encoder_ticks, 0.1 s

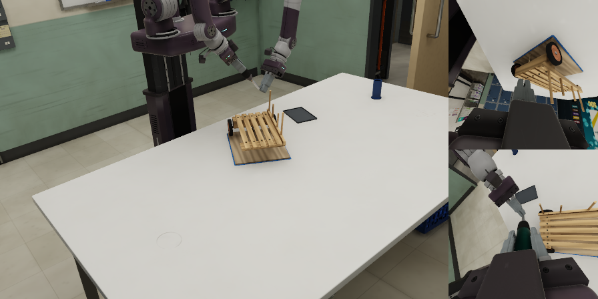R joints -6 -15 83 104 104 40 -143, 290 -25 292, 18 64 -75, 77 -56 -30, 31. L joints 8 63 17 108 77 38 -13, 318 91 164, -17 -63 -76, 97 -26 0, 2. Torso joints 881. Base. Camera 1249 -1344 794, -56 69 -47, 80 60 -8
1980,1883,2997,3229,3231,2498,424,31,2141,2770,2243,3279,2925,2484,1897,2,881,0,0,2048

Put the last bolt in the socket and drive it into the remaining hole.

1981,1881,2996,3230,3231,2499,423,21,2139,2768,2243,3281,2925,2485,1898,4,881,0,0,2048
